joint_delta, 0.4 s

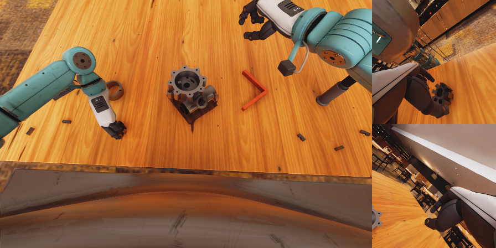R joints 46 52 -46 124 32 -40 34, 529 -129 283, 47 33 -82, 67 47 57, 9, tips 15 30 124, 15 63 125, 6 44 74. L joints 38 43 -47 93 85 -102 -112, 344 253 45, 1 0 -100, 87 50 1, 47, tips 15 -4 124, 15 -89 126, 6 -44 74. Torso joints 322. Base. Head 3 66. Camera 122 3 593, 40 2 -92, 4 -100 0

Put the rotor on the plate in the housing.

R500500500500500500500501t500500500i500500500m500500499 L492491494476486516485499t500500500i500500500m500500500
